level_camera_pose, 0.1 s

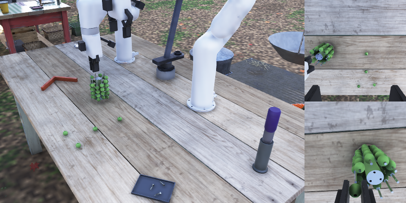R -262 491 1157, 0 100 1, 53 1 -85, 16. L -121 298 1028, 0 100 0, 59 0 -81, 89. Camera 644, 0 51 86, 100 0 0
R435623539500600501553501415016 L470575507500600500559500419089

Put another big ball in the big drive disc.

R434624539500600500554500416009
